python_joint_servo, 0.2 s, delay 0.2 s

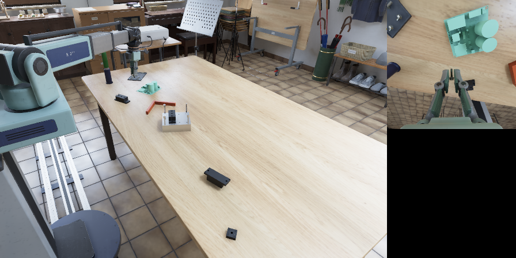R joints -41 85 149 138 3 -90 25, 592 482 878, -10 -1 -99, 27 -96 -2, 11. Torso joints 680. Base. Camera 91 -935 1428, 46 70 -55, 84 -55 1
arm.servo_j([-0.708, 1.483, 0.149, 0.138, 0.059, -1.566, 0.436])
arm.gripper.move(0.011)
torso.move(0.680)
base.move(0.000, 0.000, 0.000)

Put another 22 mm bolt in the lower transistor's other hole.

arm.servo_j([-0.661, 1.473, 0.142, 0.131, 0.167, -1.640, 0.700])
arm.gripper.move(0.008)
